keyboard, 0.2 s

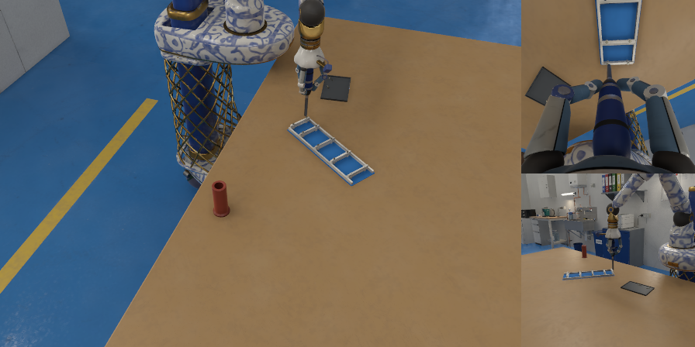R 140 912 1300, 1 100 -1, -100 1 -4, 21, tips 0 -17 146, 18 12 146, -14 8 146. Base. Camera 1056, -1 71 71, 100 1 0

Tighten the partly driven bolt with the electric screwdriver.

> f1 x1
